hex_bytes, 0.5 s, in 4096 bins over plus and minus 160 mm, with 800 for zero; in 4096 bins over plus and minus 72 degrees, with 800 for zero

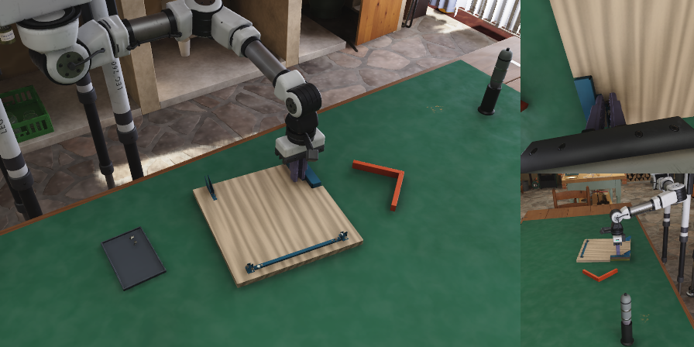R 95 866 953, 0 100 0, -89 0 -46, 10. Base. Camera 896, 0 67 74, 100 0 0

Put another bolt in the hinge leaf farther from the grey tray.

800800800800800800F44800800800
